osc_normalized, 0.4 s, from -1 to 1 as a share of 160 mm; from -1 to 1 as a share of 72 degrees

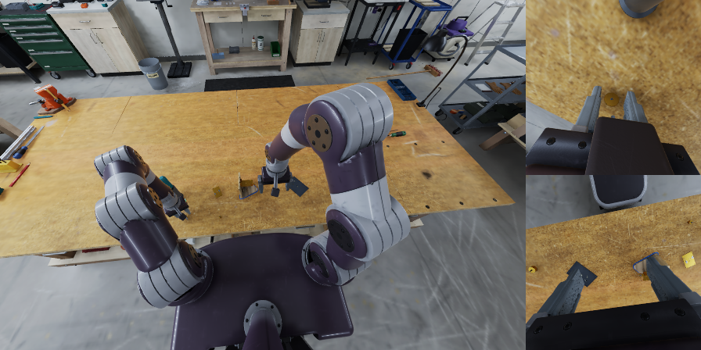R 339 -85 283, 0 0 -100, -1 100 0, 94. L 371 365 31, 0 0 -100, 46 -89 0, 36. Base. Camera 12 -5 897, 54 -6 -84, -10 -99 0

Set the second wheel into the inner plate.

[0.000, 0.000, 0.000, 0.000, 0.000, 0.000, -1.00, -0.004, -0.002, -0.064, 0.000, 0.000, 0.000, 0.22, 0.000, 0.000, 0.000]
